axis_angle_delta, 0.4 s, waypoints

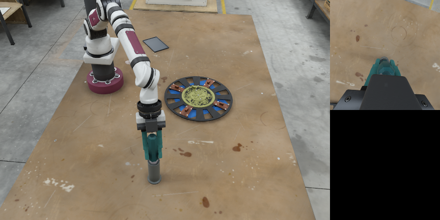R 302 -508 903, 8 -33 -94, -97 -23 -1, 28. Camera 385 -996 1563, -7 72 -69, 100 10 0

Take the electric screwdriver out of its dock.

position: -0.1 0.2 4.9; rotation: -0.55 0.83 -0.04 0.3; gripper: 0.0
